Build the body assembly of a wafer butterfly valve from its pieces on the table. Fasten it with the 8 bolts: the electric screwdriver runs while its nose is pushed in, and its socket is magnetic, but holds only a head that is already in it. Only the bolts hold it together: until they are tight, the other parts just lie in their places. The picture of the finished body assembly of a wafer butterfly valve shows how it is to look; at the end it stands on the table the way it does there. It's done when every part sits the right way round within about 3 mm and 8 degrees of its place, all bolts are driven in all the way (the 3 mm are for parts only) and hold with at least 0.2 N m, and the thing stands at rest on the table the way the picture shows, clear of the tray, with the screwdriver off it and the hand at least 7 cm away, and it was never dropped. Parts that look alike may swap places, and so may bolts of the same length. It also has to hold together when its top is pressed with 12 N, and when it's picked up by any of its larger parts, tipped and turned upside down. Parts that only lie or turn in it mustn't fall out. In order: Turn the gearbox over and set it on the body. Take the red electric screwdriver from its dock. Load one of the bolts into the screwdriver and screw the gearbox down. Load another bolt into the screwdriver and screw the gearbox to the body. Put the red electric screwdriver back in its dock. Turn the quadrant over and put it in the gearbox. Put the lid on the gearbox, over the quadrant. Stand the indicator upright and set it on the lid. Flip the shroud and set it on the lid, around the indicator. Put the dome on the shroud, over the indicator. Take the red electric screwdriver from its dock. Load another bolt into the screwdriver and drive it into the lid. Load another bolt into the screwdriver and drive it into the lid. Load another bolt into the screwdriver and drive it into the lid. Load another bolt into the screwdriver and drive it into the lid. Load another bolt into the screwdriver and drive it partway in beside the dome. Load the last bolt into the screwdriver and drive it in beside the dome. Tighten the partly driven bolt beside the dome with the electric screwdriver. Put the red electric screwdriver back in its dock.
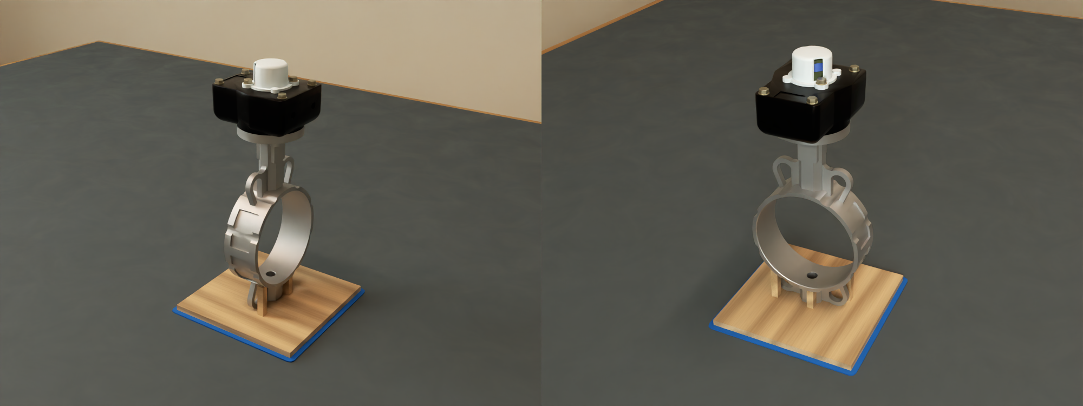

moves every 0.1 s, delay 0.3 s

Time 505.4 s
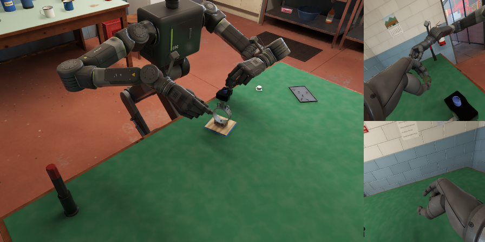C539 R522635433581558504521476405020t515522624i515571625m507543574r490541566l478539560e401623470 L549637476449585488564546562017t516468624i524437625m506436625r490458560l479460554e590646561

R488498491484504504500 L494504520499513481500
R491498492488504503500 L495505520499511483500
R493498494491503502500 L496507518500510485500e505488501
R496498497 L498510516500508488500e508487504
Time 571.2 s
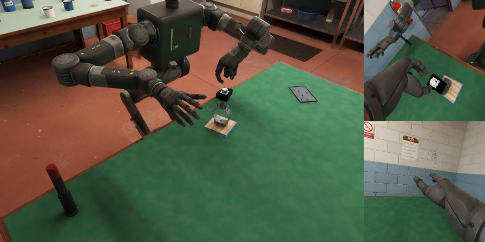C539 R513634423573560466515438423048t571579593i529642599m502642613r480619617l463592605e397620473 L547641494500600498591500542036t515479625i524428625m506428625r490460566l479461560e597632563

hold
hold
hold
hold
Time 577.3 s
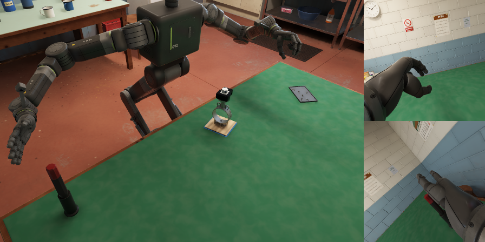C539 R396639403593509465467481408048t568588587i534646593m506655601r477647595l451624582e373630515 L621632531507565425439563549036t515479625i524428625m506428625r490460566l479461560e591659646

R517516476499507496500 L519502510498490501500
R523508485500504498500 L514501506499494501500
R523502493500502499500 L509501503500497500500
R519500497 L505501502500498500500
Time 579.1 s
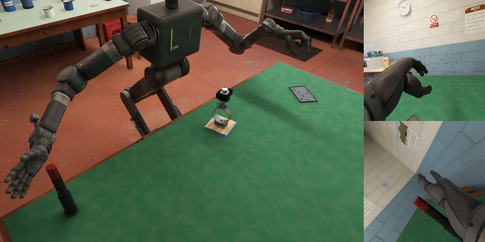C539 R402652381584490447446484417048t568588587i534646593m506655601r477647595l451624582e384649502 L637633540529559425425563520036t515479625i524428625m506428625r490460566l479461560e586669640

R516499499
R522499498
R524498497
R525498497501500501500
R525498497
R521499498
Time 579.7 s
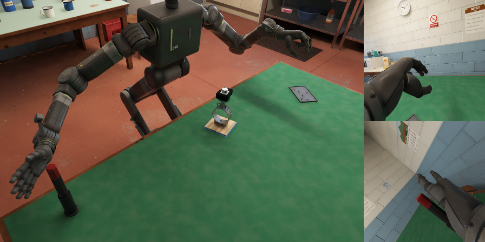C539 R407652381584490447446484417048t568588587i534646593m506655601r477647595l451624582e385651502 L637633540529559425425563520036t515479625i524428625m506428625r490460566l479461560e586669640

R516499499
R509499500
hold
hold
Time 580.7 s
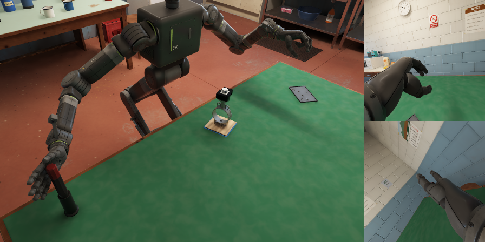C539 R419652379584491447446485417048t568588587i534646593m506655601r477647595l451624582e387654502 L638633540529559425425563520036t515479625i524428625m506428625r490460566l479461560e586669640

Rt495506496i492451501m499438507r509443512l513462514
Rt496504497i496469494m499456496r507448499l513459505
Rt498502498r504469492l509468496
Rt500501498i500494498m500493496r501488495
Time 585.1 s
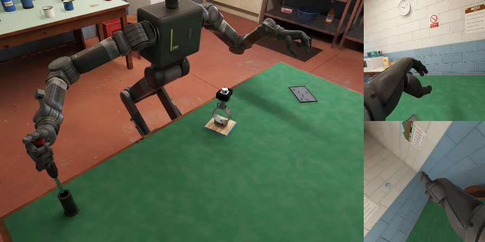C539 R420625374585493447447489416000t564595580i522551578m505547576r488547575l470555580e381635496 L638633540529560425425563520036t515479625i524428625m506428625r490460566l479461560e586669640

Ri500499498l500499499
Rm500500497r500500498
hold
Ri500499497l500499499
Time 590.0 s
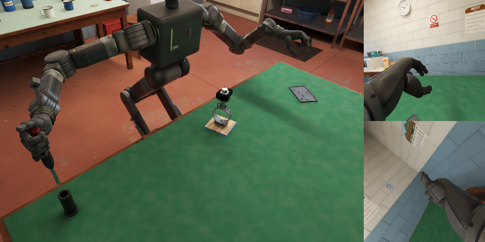C539 R420615374585493447447489416000t565595580i522550577m505545574r488545574l470551576e380627496 L638633540529560425425563520036t515479625i524428625m506428625r490460566l479461560e586669640

hold
B500501499
B497507494
B492517484
B487528473
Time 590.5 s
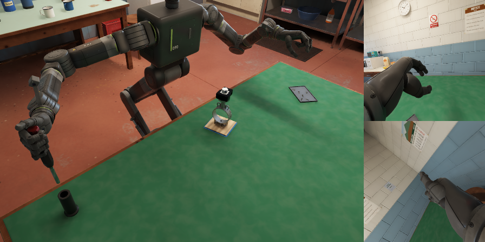C539 R420614374585493447447489416000t565595580i522549577m505545574r488545574l470551576e379626496 L637633540529560425425563520036t515479625i524428625m506428625r490460566l479461560e586669640

B483539464
B480548456
B477554449
B476558445
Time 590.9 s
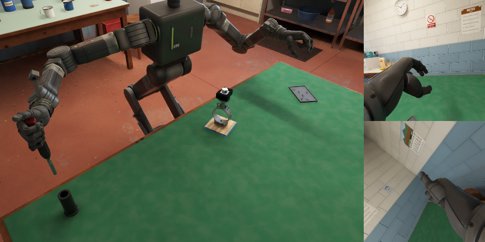C539 R412615386581493442442490419000t565595580i522549577m505545574r488545574l470551576e379626508 L639633539525560424426563525036t515479625i524428625m506428625r490460566l479461560e591669642

B476559445
B476560445
B477557447
B479551452
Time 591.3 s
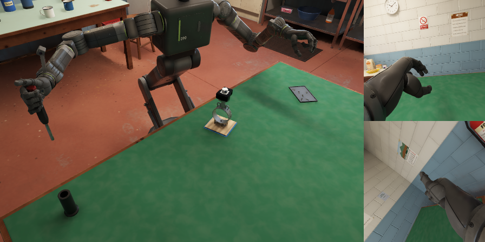C539 R395614423572493431430489429000t565595580i522549577m505545574r488545574l470551576e380626546 L642633540513559421431563536036t515479625i524428625m506428625r490460566l479461560e610669648

B482543460
Rr500500498 B485534468
B490523478
B495512488
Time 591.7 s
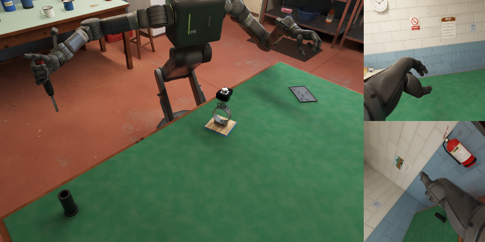C539 R384613462560493421420489441000t565595580i522549577m505545574r488545574l470551576e388626586 L647633540501559419437563546036t515479625i524428625m506428625r490460566l479461560e632669650

Rm500500497
hold
hold
hold
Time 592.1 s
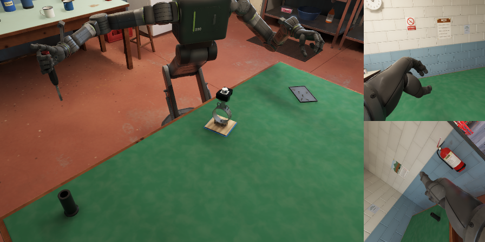C539 R382613476556493417417489445000t565595580i522549577m505545574r488545574l470551576e394626603 L648633539496559420440563549036t515479625i524428625m506428625r490460566l479461560e641669650

hold
hold
hold
hold
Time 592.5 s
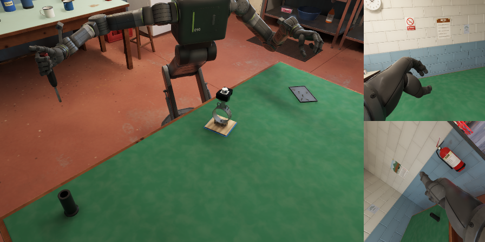C539 R381614475556493417417489445000t565595580i522549577m505545574r488545574l470551576e394626603 L647633538496560420440563549036t515479625i524428625m506428625r490460566l479461560e641669651

hold
hold
hold
Lt500501500i500498501m500501499
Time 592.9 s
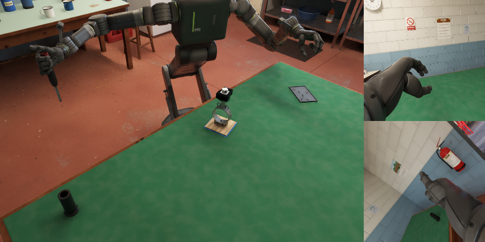C539 R381614475556493417417489445000t565595580i522549577m505545574r488545574l470551576e394626604 L647633538496560420440563549036t515479625i524428625m506428625r490460566l479461560e641669651

Lt500508501i499490502m499509495
Lt500520501i496478501m499525477
Lt500528499i495472498m499525462
Lt500526497i494477496m502518459
Li495488497m502506475
Lm500501488
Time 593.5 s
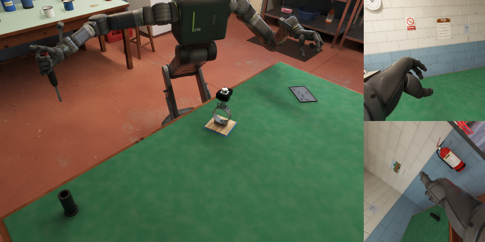C539 R381614475556493417417489445000t565595580i522549577m505545574r488545574l470551576e394626604 L647633538496560420440563549047t515491626i521412627m503446611r490460566l479461560e641669651

Lm500500495
hold
hold
hold
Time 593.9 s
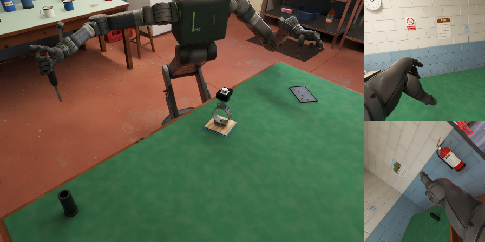C539 R381614475556493417417489445000t565595580i522549577m505545574r488545574l470551576e394626604 L647633538496560420440563549071t515512623i516395624m506457577r490460566l479461560e641669651

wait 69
R501497500 Lt500491502i499508502
R502491500 L504503503501499501500t500486502i499514502
R504483498 L508508507503497502500t500484500i500516498
R513477490501499503500 L513519511507494503500t500488494i500511494
R523475481501498505500 L515530513510492505500t500489488i500510487
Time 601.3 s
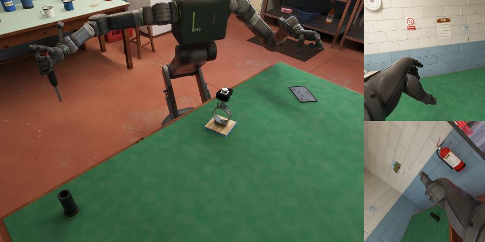C539 R381614475556493417417489445000t565595580i522549577m505545574r488545574l470551576e394626604 L647633538496560420440563549065t515508624i515399625m506457575r490460566l479461560e641669651

R534475473501496507500 L517538514512490506500t501489484i501511485
R539477471501496507500 L517539514513489506500t501490488i501511489
R542480471501496507500 L517538514514488507500t501488493i501510495
R541482474501497507500 L516536513514488507500t501490497i501509498
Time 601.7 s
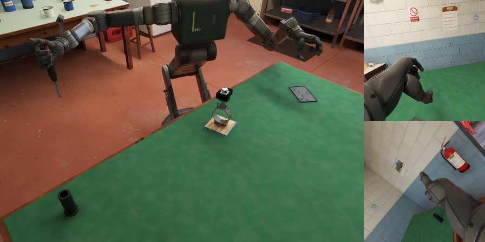C539 R387605471558496418419486443000t565595580i522549577m505545574r488545574l470551576e393620601 L652642543499567426432554550038t515490616i515418616m506457575r490460566l479461560e640670654

R538484478501497506500 L514532512513488507500t501489499i501511500
R536486481501497505500r500500498 L512529511512489506500i501508500e502499497
R535487482500497505500 L512526510512490505500t501495500
R540486480500497505500 L514530511513490506500t501496500i501504500
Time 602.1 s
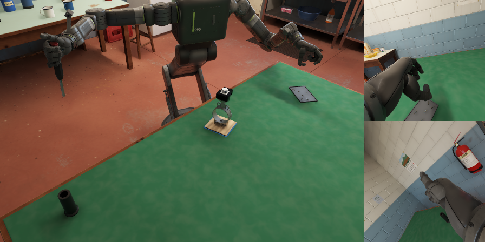C539 R403598460562502422424480439000t565595580i522549577m505545574r488545574l470551576e395614590 L658658549503580440420538546018t517477607i517431608m506457575r490460566l479461560e637673656

R548485479500496505500i500499498m500500497 L516534513514488507500t500502500i501503499
R551485480500495506500 L517540514515487507500t500497497i502510495m500500498r500500498l500500498
R553485481500495506500 L518540515515488507500t501488493i503516491m500500497r500500497
R553487483500496506500i500499497r500500498 L517539514513489507500t502482491i503518490m500500497l501500497
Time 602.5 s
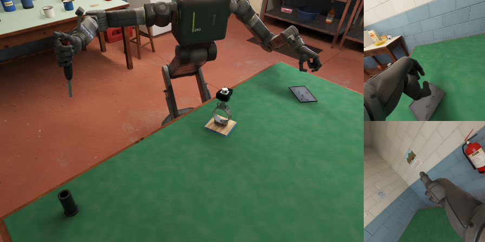C539 R418594452565505424427475436000t565595580i522549577m505545574r488544574l470551576e398613581 L663670554504589455411523538007t518469607i518438608m506457575r490460566l479461560e638672655

R553489486499496505500 L515536513511490506500t502487495i502509496m500500497r500500497l501499497
R555490488499496504500e519508472 L511532511509492504500t499505505i498489506m500500502r500500502l500500502
R555492489499496504500m500500497 L509528509507495503500t499505504r500500502l500500502
R557492491499496504500l500499499 L506522505l500501503
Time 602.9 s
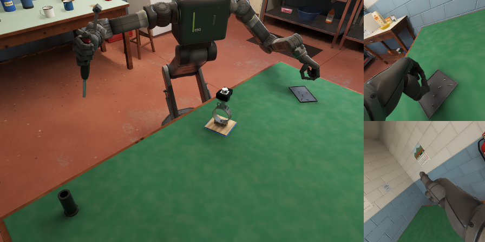C539 R439589444569510429434470431000t565595580i522548576m505544574r488544574l470550576e404619568 L670687561500596473404508526000t518462602i520450602m506457571r490460563l479461557e637674653

R557494492499495504500 L503518503501499501500m500499501r500500502e497501504
R557494495499495503500 L500510502
R556495497499496503500m500500496r500500498 L500503501
R557496499500496502500
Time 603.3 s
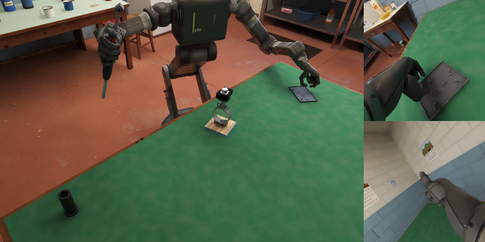C539 R459587440572512432439467428000t565595580i522548576m505544574r488544573l470550576e413622557 L673697564498598481402502520002t518466606i518440608m506457573r490460565l479461559e636675652

R557496500499495502500e528504479
R557496502499495501500r500500497
R556497504499496501500
R556499507500496501500e529506483
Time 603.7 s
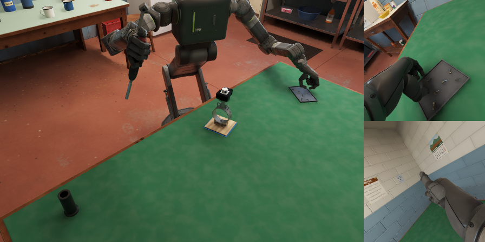C539 R485586438577514438445464424000t565595580i522548576m505544573r488544573l470550575e424626547 L673700564498598481402502520004t517466606i518439608m506456574r490460566l479461559e635675653

R555499508500495501500
R555499510500495500500r500500497e529505486
R555499512499495499500
R555501515500495499500e532507489
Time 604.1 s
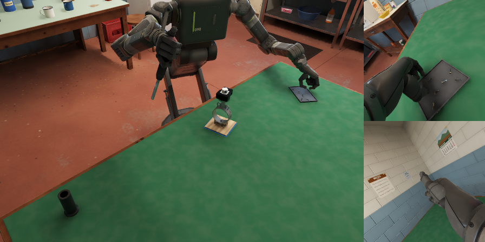C539 R508586440580514442450463422000t565595580i522548576m505543573r488543573l470550575e436628539 L673700564498598481402502520004t517466606i518439608m506456574r490460566l479461559e635675653

R554501516500496499500
R553501518500496499500e532506492
R552502520501495498500
R550501522501495498500e532505495
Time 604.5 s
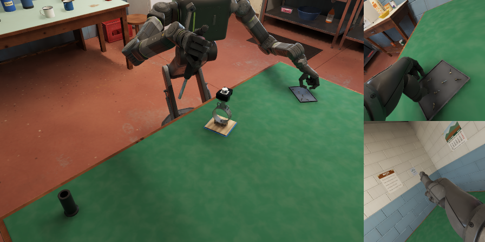C539 R528586444584513448455463419000t565595580i522548576m505543573r488543572l470550575e449631534 L673700564498598481402502520004t517466606i518439608m506456574r490460566l479461559e635675653

R550500523501495497500
R549500525501496497500e534506498
R548501526502496497500
R546500528502495496500e533506501
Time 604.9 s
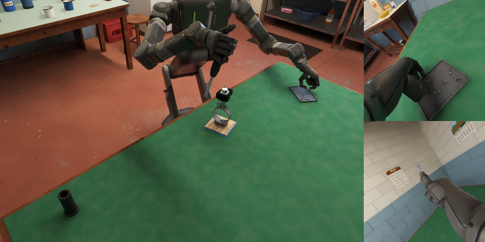C539 R552587453588510454460465415000t565595580i522548576m505543573r488543572l470550575e462634532 L673700564498598481402502520004t517466606i518439608m506456574r490460566l479461559e635675653

R545500530503495496500
R543500532503496495500e532505504
R541500534504496495500e529502503
R539500536504496495500
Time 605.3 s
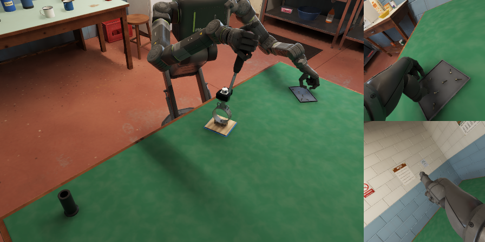C539 R572588464591506460463470412000t565595580i522548576m505543573r488543572l470550575e477637531 L673700564498598481402502520004t517466606i518439608m506456574r490460566l479461559e635675653

R538498536505496495500e531503507
R535497535505496494500
R529497531505497495500e527502509
R522498526505497496500
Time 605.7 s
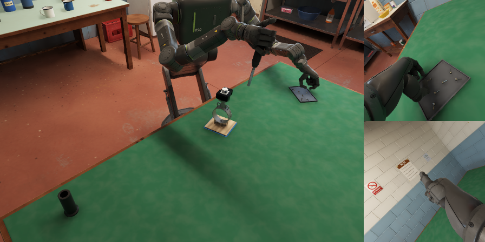C539 R587589476593501465466476409000t565595580i522548576m505543573r488543572l470550575e489640533 L673700564498598481402502520004t517466606i518439608m506456574r490460566l479461559e635675653

R518496522504498497500
R512498516503498498500
R507498511501499499500e508500502
R502498506501499499500e502497499
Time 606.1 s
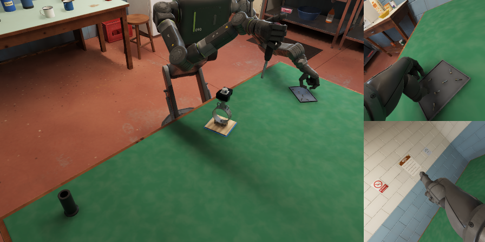C539 R601588490595496469469487406000t565595580i522548576m505543573r488543572l470550575e501641537 L673700564498598481402502520004t517466606i518439608m506456574r490460566l479461559e635675653

R501497505e500494498
R500497503
hold
R499499501
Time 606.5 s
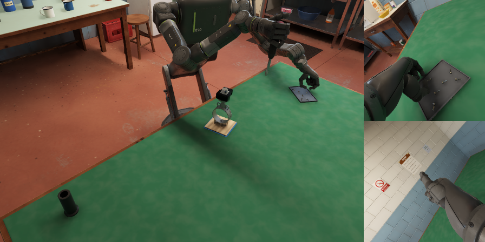C539 R605588494595494471470490405000t565595580i522548576m505543573r488543572l470550575e505642539 L673700564498598481402502520004t517466606i518439608m506456574r490460566l479461559e635675653

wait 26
L499499501
L498504499500503498500
L498509498499506496500
L498511498499505496500
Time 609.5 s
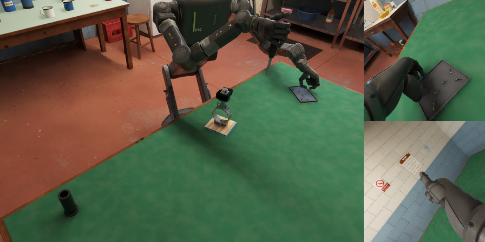C539 R605587495596494471470490405000t565595580i522548576m505543573r488543572l470550575e504641538 L673700564498598481402502520004t517466606i518439608m506456574r490460566l479461559e635675653

L498508499500503498500
L498505500
L499503501t500499500i500502500
L498502501i500502499
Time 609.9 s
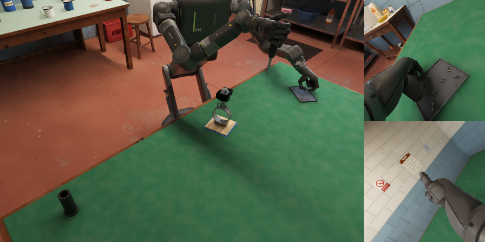C539 R605587495596494471470490405000t565595580i522548576m505543573r488543572l470550575e504641538 L673703563500598480403505525004t517466606i518439608m506456574r490460566l479461559e634676655

L497501501t500497499i500503499m500500498r500500497l500499498
L496501501t500496498i500503498m500500497l500500497
Lm500500497
L496500501m500500497r500500497l500500498
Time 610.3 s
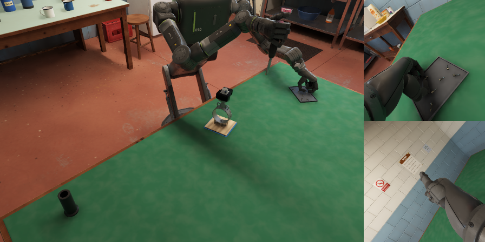C539 R605587495596494471470490405000t565595580i522548576m505543573r488543572l470550575e504641538 L673705563501598481404506526002t517466606i518440608m506456574r490460566l479461559e634676655

L496500501i500501500m500500497l501499498
L496500502m500500497r500500497l501499498
L499498501m500500497r500500497l500499498
L500498500t500499500i500502500m500500497l500500498
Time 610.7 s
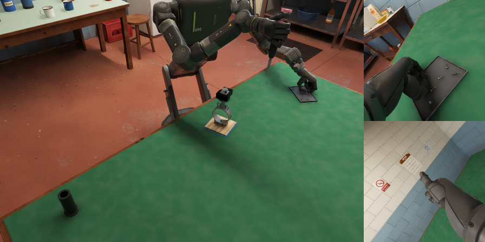C539 R605587495596494471470490405000t565595580i522548576m505543573r488543572l470550575e504641538 L672705563501598481404506526000t517462604i519443606m506456570r491460563l479461556e633676656

Lm500500497r499499498l500499498
Lm500499498l500499499
Lt500499500i500501500
Lr500499499
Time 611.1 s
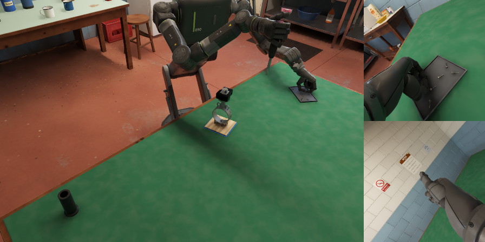C539 R605587495596494471470490405000t565595580i522548576m505543573r488543572l470550575e504641538 L672705563501598481404506526000t517462604i519444606m506456566r491460559l479460554e633676656

L498499501t500499500i500502500
L497499501t500499500r500499499l500500499
L497499501t500502502i500498502m500501506r500501505l500501504
L496500501r500501505
hold
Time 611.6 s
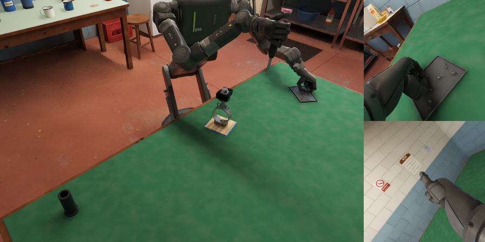C539 R605587495596494471470490405000t565595580i522548576m505543573r488543572l470550575e504641538 L672705563501598481404506526000t518460604i519445606m506455564r490459558l479459553e633676656

L497500501i499498502m500500502r500500502
Lt500502501m500500502r500500502l500500502
L498500501m500500502r500500502
Lt500502501m500500502r500500502
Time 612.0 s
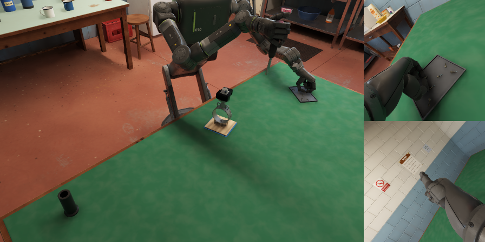C539 R605587495596494471470490405000t565595580i522548576m505543573r488543572l470550575e504641538 L671705563501598481404506526000t518461606i519443608m506456570r490459562l478460556e633677656

Lm500500502r500500502l501501502
Lt500502501m500500502
Lt500500501i500502500
Lt500496501i501506500
Li501506499
hold
Lt500501500
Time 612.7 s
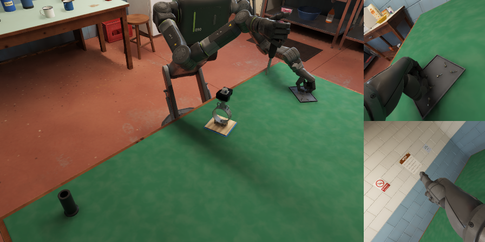C539 R605587495596494471470490405000t565595580i522548576m505543573r488543572l470550575e504641538 L670705563501598481404506526000t518462606i518443609m507457574r490460566l479461560e633677656

Lt500498498i501504497m500500499r500500498l500500498
Lm500500497r500500497
Lt500497498i501504497l500500497
Li500504498m500500497r500500497
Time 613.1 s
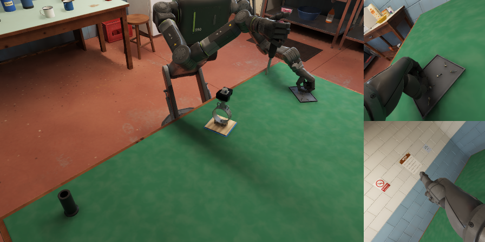C539 R605587495596494471470490405000t565595580i522548576m505543573r488543572l470550575e504641538 L670705564501598481404506526000t518459607i519447609m507457574r490460566l479461560e633677656

Lm500500497r500500497l500500497
Lm500500497
Lm500500497r500500497l500499498
L499499501t500497499m500500497l500499498
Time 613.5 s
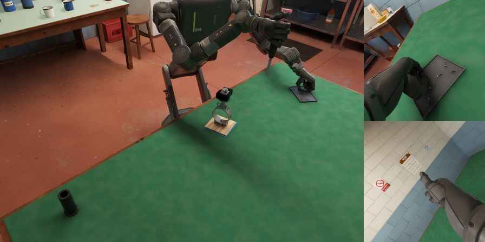C539 R605587495596494471470490405000t565595580i522548576m505543573r488543572l470550575e504641538 L670705564501598481404506526000t518460606i519447608m507456571r490460563l479461557e633677656

L499494501t500498499i501503498r500499498
L499489501i500503499m500499499l500499499
L499486500t500499499i500502499r500499500
L499487500m500500501r500500501l500500501
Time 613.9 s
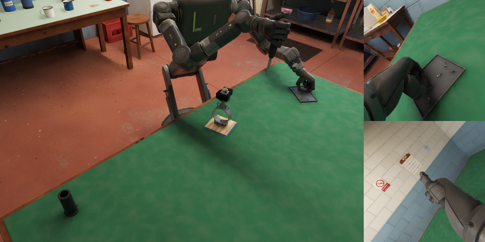C539 R605587495596494471470490405000t565595580i522548576m505543573r488543572l470550575e504641538 L670705564501598481404506526000t518460606i519447608m507456566r490460559l479460554e633677656

Lt500498499m500500502
Lr500500501
Ll501500501
Lr500500501
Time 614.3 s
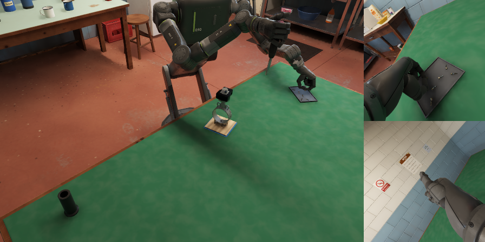C539 R605587495596494471470490405000t565595580i522548576m505543573r488543572l470550575e504641538 L670701564501598481404506526000t518461606i519448608m507456566r490459559l478459554e634676655

hold
hold
Lm500500501
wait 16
Li500501500
hold
hold
hold
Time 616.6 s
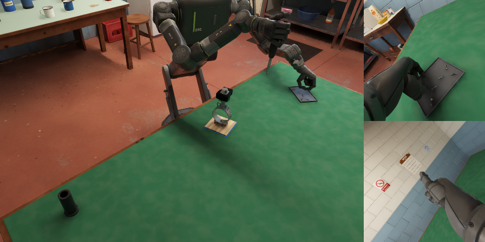C539 R605587495596494471470490405000t565595580i522548576m505543573r488543572l470550575e504641538 L670701564501598481404506526000t518461606i519448608m507456568r490459561l479460555e634676655

hold
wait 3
Lt501497499
hold
hold
